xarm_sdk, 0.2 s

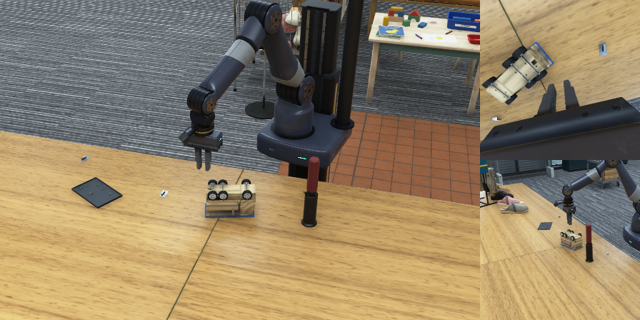R 536 -105 128, -1 -1 -100, 14 -99 1, 18. Base. Camera 1893 699 1120, -76 -38 -53, -45 89 1
arm.set_servo_cartesian([536.5, -104.9, 127.6, 179.7, 0.5, 7.8])
arm.set_gripper_position(135)
base.move(0.0, 0.0, 0.0)

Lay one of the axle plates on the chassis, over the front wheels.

arm.set_servo_cartesian([535.3, -109.3, 127.4, 180.0, 0.6, 0.4])
